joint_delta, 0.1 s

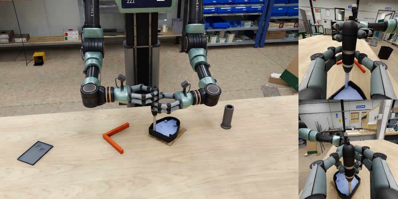R joints 15 3 68 93 -89 -7, 503 -27 223, 5 100 0, 100 -5 -1, 25, tips 0 -20 145, 12 21 147, -12 22 147. L joints 15 -3 59 88 -83 -14, 504 -18 174, 9 -100 -2, -100 -9 3, 24, tips 0 21 145, 12 -19 146, -12 -20 146. Torso joints 806. Base. Camera 1354 -165 720, -84 12 -52, 14 99 0

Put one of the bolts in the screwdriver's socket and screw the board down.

R501501499500499500485t500527487i500475490m500476490 L500501498502497498496t500501500i500500500m500500500 B500500500
